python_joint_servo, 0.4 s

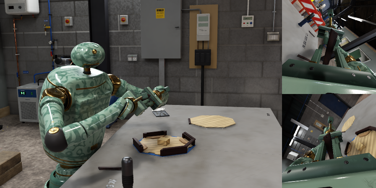R joints 80 48 -60 120 145 -34 1, 468 -8 1050, -1 100 0, 71 0 -71, 21. L joints 71 47 -53 125 135 -35 7, 450 8 1030, 1 -100 1, -70 0 71, 38. Torso joints 181. Base. Camera 1180 -1370 1373, -46 87 -19, 88 47 -2
right.servo_j([1.401, 0.840, -1.040, 2.102, 2.528, -0.592, 0.019])
right.gripper.move(0.021)
left.servo_j([1.231, 0.826, -0.928, 2.181, 2.349, -0.604, 0.129])
left.gripper.move(0.038)
torso.move(0.181)
base.move(0.000, 0.000, 0.000)

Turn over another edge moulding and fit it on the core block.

right.gripper.move(0.017)
left.servo_j([1.236, 0.822, -0.933, 2.180, 2.341, -0.600, 0.135])
left.gripper.move(0.034)
